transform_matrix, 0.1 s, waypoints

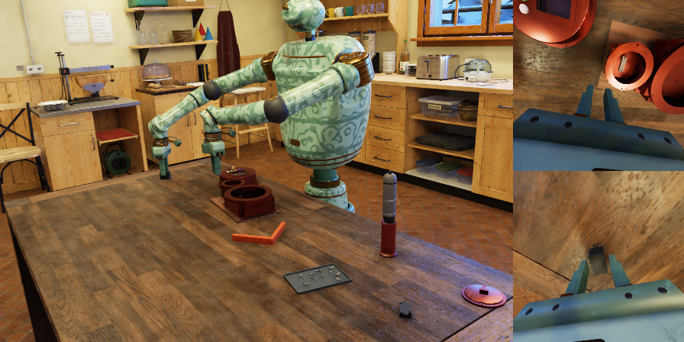R 505 -507 35, 0 0 -100, 64 77 0, 38. L 448 -113 111, -1 0 -100, 17 99 0, 20. Base. Camera 1239 1412 615, -51 -81 -29, -83 55 -6
right matrix: -0.768 0.641 -0.002 0.505 0.641 0.768 0.003 -0.507 0.003 0.001 -1.000 0.035; gripper: 0.038
left matrix: -0.986 0.168 -0.006 0.448 0.168 0.986 0.001 -0.113 0.006 0.000 -1.000 0.111; gripper: 0.020
base: 0.000 0.000 0.000

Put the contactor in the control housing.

right matrix: -0.768 0.640 0.001 0.505 0.640 0.768 0.000 -0.507 0.000 0.001 -1.000 0.031
left matrix: -0.986 0.168 -0.002 0.448 0.168 0.986 0.006 -0.113 0.003 0.006 -1.000 0.111
